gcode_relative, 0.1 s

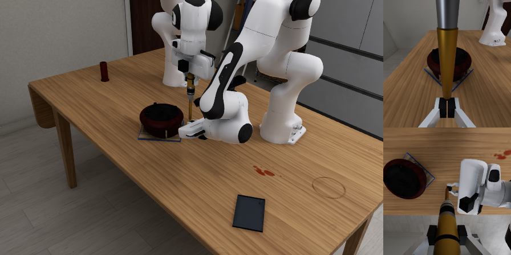R 439 202 319, 3 1 -100, 0 100 1, 29. L 439 214 138, 0 -95 -31, -100 0 0, 2. Camera 1236 1090 859, -57 -63 -53, -75 66 3

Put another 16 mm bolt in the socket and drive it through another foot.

T1 G91 G1 X-0.1 Y0.2 Z-0.8 A0.0 B0.0 C0.0 S0.2
T2 G91 G1 X-0.1 Y0.2 Z0.4 A0.0 B0.0 C0.0 S0.0
